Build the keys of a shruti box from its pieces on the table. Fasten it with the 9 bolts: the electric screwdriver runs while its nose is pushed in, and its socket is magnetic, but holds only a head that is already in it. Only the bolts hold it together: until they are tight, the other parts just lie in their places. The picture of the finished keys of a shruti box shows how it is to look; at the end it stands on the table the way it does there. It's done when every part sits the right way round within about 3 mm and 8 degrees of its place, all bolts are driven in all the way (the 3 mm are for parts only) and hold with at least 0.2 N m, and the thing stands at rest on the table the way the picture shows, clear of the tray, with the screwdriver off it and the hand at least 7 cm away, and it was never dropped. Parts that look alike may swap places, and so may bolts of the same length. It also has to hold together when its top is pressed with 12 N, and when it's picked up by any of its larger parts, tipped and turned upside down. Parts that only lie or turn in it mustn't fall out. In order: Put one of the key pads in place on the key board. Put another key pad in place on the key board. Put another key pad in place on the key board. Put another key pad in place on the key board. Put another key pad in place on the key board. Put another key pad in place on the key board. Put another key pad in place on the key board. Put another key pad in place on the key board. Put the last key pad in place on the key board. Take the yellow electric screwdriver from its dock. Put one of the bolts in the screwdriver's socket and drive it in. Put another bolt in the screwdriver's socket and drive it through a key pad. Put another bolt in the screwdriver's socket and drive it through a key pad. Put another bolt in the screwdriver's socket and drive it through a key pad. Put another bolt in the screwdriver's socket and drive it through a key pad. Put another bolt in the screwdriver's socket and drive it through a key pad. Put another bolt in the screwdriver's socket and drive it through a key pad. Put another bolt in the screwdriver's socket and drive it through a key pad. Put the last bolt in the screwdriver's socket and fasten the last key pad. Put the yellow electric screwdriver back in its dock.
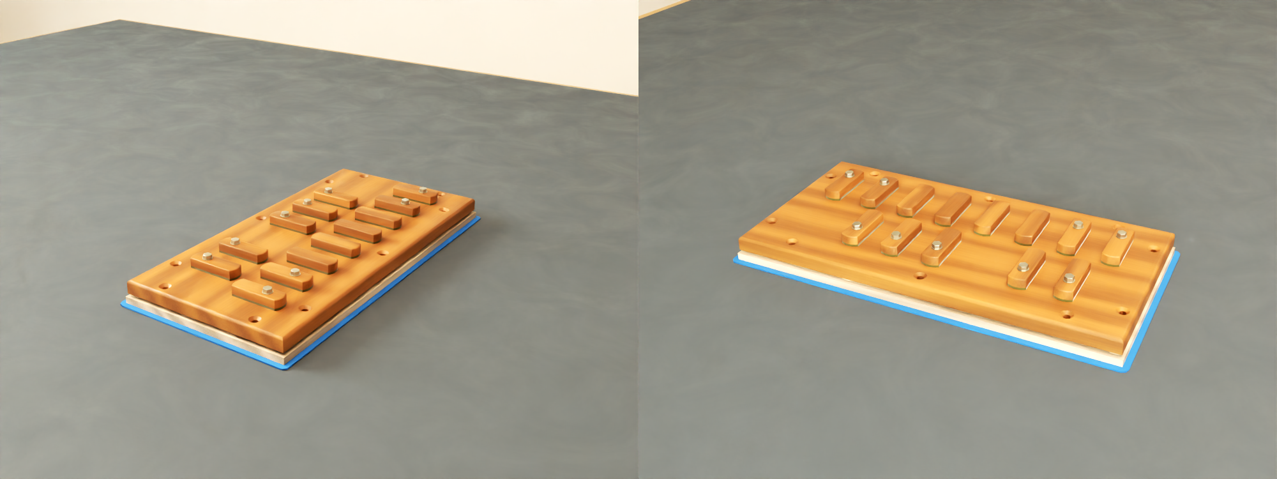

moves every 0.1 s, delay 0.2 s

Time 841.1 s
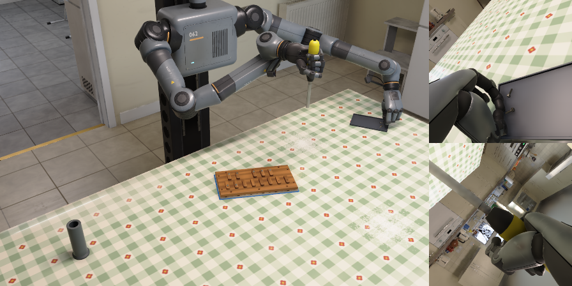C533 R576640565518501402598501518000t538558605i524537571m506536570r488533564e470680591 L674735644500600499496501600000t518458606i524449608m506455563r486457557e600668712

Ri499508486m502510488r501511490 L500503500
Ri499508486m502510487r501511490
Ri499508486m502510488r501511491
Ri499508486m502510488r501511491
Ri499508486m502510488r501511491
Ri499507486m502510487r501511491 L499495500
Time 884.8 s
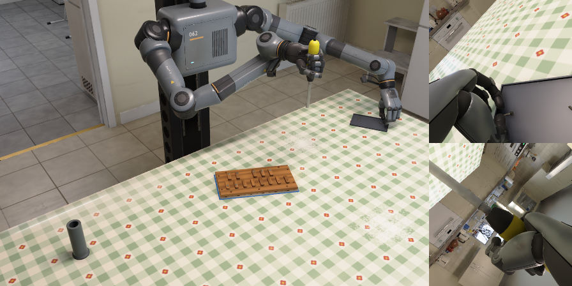C533 R576640565518501402598501518000t538558605i524537571m506536570r488533564e470680591 L672735645500600498480501598001t517466608i525442609m506456575r487460567e598670719

Ri499508486m503510487r501511491 L499505500
Ri499508486m503510487r501511491 L499505500
Ri499508486m503510488r501511491 L499505500
Ri499508486m503510488r501511490 L500499500
Ri499508486m503510487r501511490
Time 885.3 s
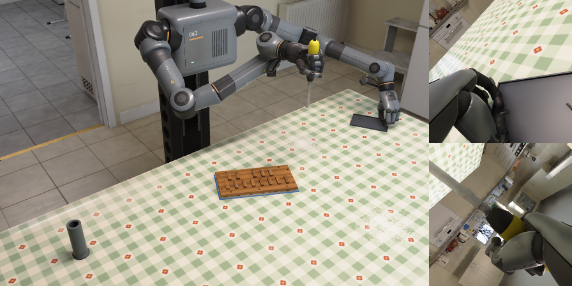C533 R576640565518501402598501518000t538558605i524537571m506536570r488533564e470680591 L672737645500600498480502598000t517466607i525442609m506456575r487460567e597671719

Ri499508486m503510487r501511490
Ri499508486m503510488r501511491
Ri499508486m503510488r501511491
Ri499508486m503510488r501511491
Ri499508486m503510488r501511491
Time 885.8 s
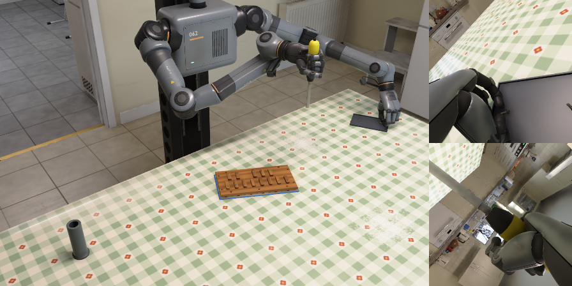C533 R576640565518501402598501518000t538558605i524537571m506536570r488533564e470680591 L672737645500600498480501598000t517466608i525442609m506456575r487460567e597671719

Ri499508486m503510488r501511491
Ri499508486m503510487r501511491
Ri499508486m503510487r501511491
Ri499508486m503510487r501511491
Ri499508486m503510488r501511491
Ri499508486m503510488r501511490
Ri499508486m503510487r501511490
Ri499508486m503510487r501511490
Ri499508486m503510488r501511491
Ri499508486m503510488r501511491 L499500501
Ri499508486m503510488r501511491
Ri499508486m503510488r501511491 L499501501
Ri499508486m503510488r501511491 L500503501t500498500i500502500
Ri499508486m503510488r501511491 Lt501497499i500502499m500500499r500500499
Ri499508486m503510487r501511491 Lt501495498i500505498m500500497r500500497
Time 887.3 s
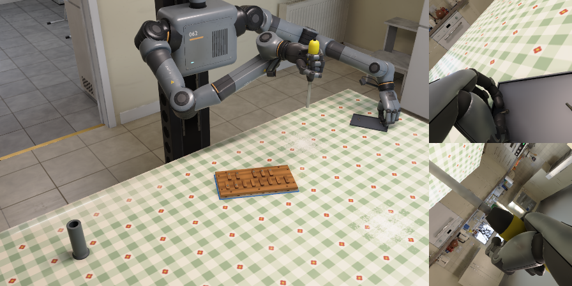C533 R576640565518501402598501518000t538558605i524537571m506536570r488533564e470680591 L672737645500600498480502598000t517465607i525442609m506456575r487460567e597671719

Ri499508486m503510487r501511491 Lt501493497i500507496
Ri499508486m503510487r501511491 Lm500500497r500500497
Ri499508486m503510487r501511490 Lt500495498m500500497r500500497
Ri499508486m503510488r501511490 Lm500500497r500500497
Ri499508486m503510488r501511490 Lt501498500i500502499m500500497r500500497
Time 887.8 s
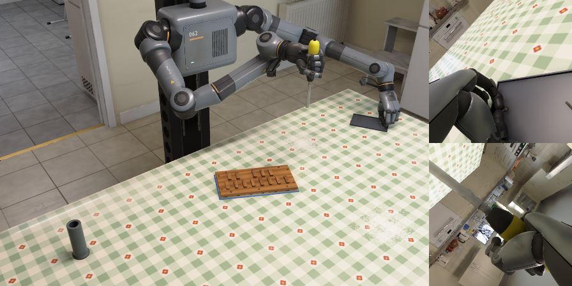C533 R576640565518501402598501518000t538558605i524537571m506536570r488533564e470680591 L672738646500600498480502598000t518460605i525447607m506456571r487460563e597671719

Ri499508486m503510488r501511491 Lt501501501i500501500m500500497r500500497
Ri499508486m503510488r501511491 Lr500499498
Ri499508486m503510487r501511491 Lm500500499r500499500
Ri499508486m503510487r501511491 L500499500t500500501m500500501
Ri499508486m503510487r501511491 L500497499
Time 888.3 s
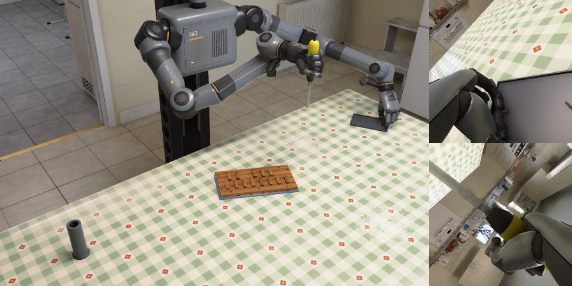C533 R576640565518501402598501518000t538558605i524537571m506536570r488532564e470680591 L672738646500600498480502598000t518460605i525447607m506456567r487459559e597671719

Ri499508486m503510488r501511491 L500495499t500499500r500500501
Ri499508486m503510488r501511491 L500492500i500502500
Ri499508486m503510488r501511491 L499490501
Ri498508486m503510487r501511491 L499489500t500498500
Ri498508486m503510487r501511490 L500489500i500502499
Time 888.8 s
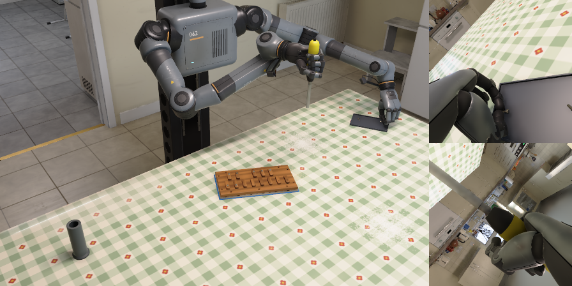C533 R576640565518501402598501518000t538558605i524537571m506536570r488533564e470680591 L672735645500600498480502598000t518460606i524447608m506456568r487459561e597670720

Ri498508486m503510487r501511490 L500489500
Ri498508486m503510488r501511490 L500492500
Ri498508486m503510488r501511491 Li500503498
Ri498508486m503510488r501511491
Ri498508486m503510488r501511491
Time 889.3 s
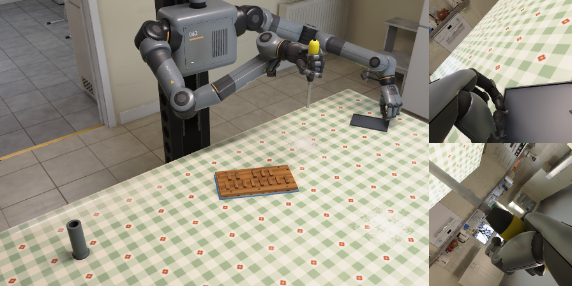C533 R576640565518501402598501518000t538558605i524537571m506536570r488532563e470680591 L672730645500600498480501598000t517459606i524447608m506456568r487459561e598669721

Ri498508486m503510488r501511491
Ri498508486m503510488r501511491
Ri498508486m503510487r501511491
Ri498508486m503510487r501511491
Ri498508486m503510487r501511491
Ri498508486m503510488r501511491
Ri498508486m503510488r501511491
Ri498508486m503510487r501511490
Ri498508486m503510487r501511490
Ri498508486m503510487r501511490
Ri498508486m503510488r501511491
Ri498508486m503510488r501511491
Ri498508486m503510488r501511491 Lt501498500
Ri498508486m503510488r501511491
Ri498508486m503510488r501511491
Ri498508486m503510488r501511491
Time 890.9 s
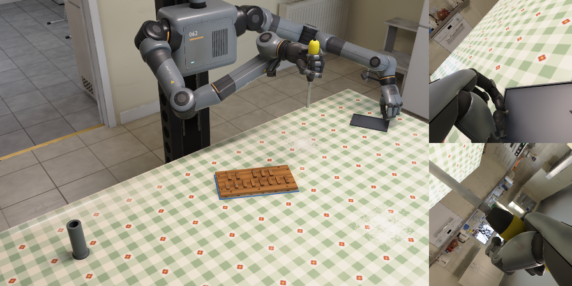C533 R576640565518501402598501518000t538558605i524537571m506536570r488532564e470680591 L672731645500600498480502598000t517459606i524447608m506456568r487459561e598669721

Ri498508486m503510487r501511491
Ri498508486m503510487r501511491
Ri498508486m503510487r501511491
Ri498508486m503510487r501511490
Ri498508486m503510487r501511490
Ri498508486m503510488r501511490
Ri498508486m503510488r501511491
Ri498508486m503510488r501512491
Ri498508486m503510488r501512491
Ri498508486m503510488r501511491
Ri498508486m503510487r501511490
Ri498508486m503510487r501511490
Ri498508486m503510487r501511490
Ri498508486m503510488r501511491
Ri498508486m503510488r501511491
Ri498508486m503510488r501511491
Ri498508486m503510488r501511491
Ri498508486m503510488r501511491
Ri498508486m503510487r501511491
Ri498508486m503510487r501511491
Ri498508486m503510487r501511491 L496493498
Ri498508486m503510488r501511491 L490482495
Ri498508486m503510488r501511490 L484470490500499501500
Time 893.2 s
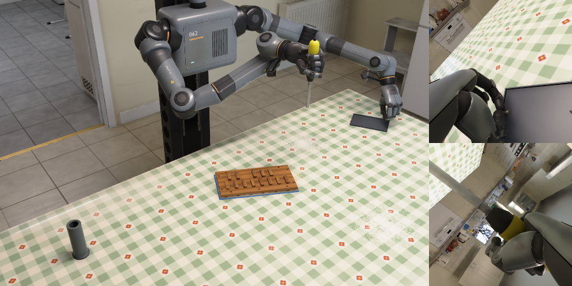C533 R576640565518501402598501518000t538558605i524537571m506536570r488533564e470680591 L672730645500600498480501598000t518459607i524447608m506456568r487459561e598668721

Ri498508486m503510487r501511490 L478462486501499502500
Ri498508486m503510487r501511490 L473461482502498506500
Ri498508486m503510487r501511491 L468467479503497511500
Ri498508486m503510488r501511491 L465476475505495516500
Ri498508486m503510488r501512491 L462486473506493522500
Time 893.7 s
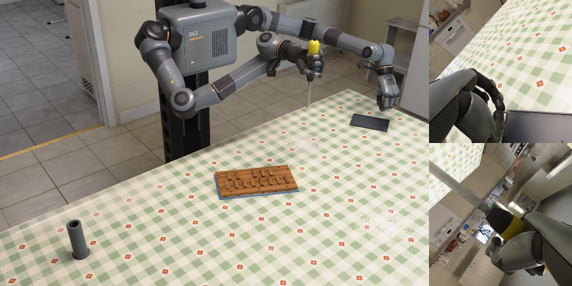C533 R576640565518501402598501518000t538558605i524537571m506536570r488532563e470680591 L661714638494600500478498598000t518459607i524447608m506456568r487459561e599661725

Ri498508486m503510488r501511491 L462493471506491526500
Ri498508486m503510488r501511491 L462497470506490528500e505506470
Ri498508486m503510487r501511491 L461500470505490529500
Ri498508486m503510487r501511490 L460502472504490530500i500504498
Ri498508486m503510487r501511490 L460503473503490530500
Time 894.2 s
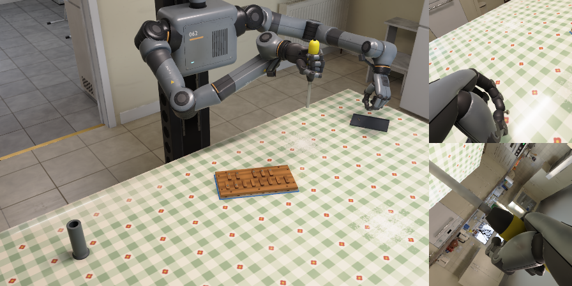C533 R576640565518501402598501518000t538558605i524537571m506536570r488533564e470680591 L638708623451587507469476592000t518459607i524447608m506456568r487459561e602663712

Ri498508486m503510488r501511490 L460502473502490530500
Ri498508486m503510488r501511491 L460502472501490530500i500504497
Ri498508486m503510488r501511491 L460502472499490530500
Ri498508486m503510488r501511491 L459502474498490530500e490522496
Ri498508486m503510488r501511491 L459503476497489529500
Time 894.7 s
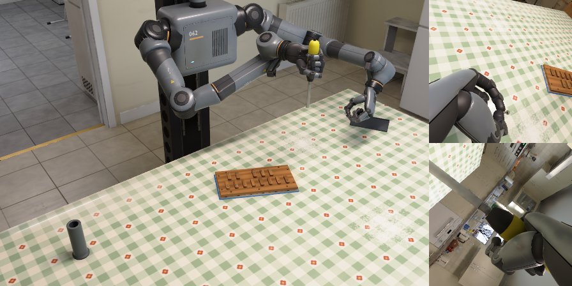C533 R576640565518501402598501518000t538558605i524537571m506536570r488532563e470680591 L614708608412547497473455585000t518459607i524448608m506456568r487459561e598674702

Ri498508486m503510487r501511491 L459503476496489529500
Ri498508486m503510487r501511491 L457503475495490528500
Ri498508486m503510487r501511491 L457505474495491525500
Ri498508486m503510488r501511491 L459506476496493520500
Ri498508486m503510488r501511491 L462506479497495514500
